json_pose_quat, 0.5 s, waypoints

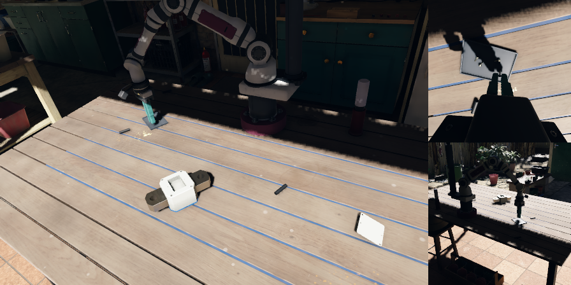R 180 -412 31, 0 1 -100, 30 95 1, 6. Camera 872 454 650, -63 -51 -59, -54 83 -14
{"arm": {"position": [0.180, -0.412, 0.031], "rotation": [0.002, -0.150, -0.989, -0.003], "gripper": 0.006}}

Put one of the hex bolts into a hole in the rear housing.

{"arm": {"position": [0.256, -0.313, 0.067], "rotation": [-0.187, 0.063, -0.980, -0.018], "gripper": 0.004}}
